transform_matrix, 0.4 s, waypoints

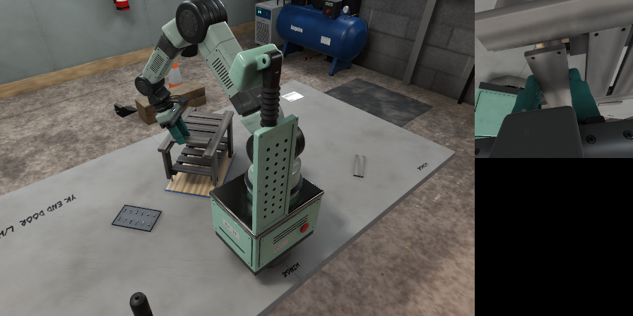R 397 35 987, -31 -25 -92, 63 -78 0, 37. Camera -491 473 1644, 63 -48 -61, -62 -79 -2
matrix: 0.716 0.625 -0.311 0.397 0.574 -0.780 -0.247 0.035 -0.397 -0.001 -0.918 0.987; gripper: 0.037

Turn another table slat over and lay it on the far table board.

matrix: 0.715 0.626 -0.311 0.398 0.575 -0.780 -0.247 0.034 -0.397 -0.002 -0.918 0.982; gripper: 0.001
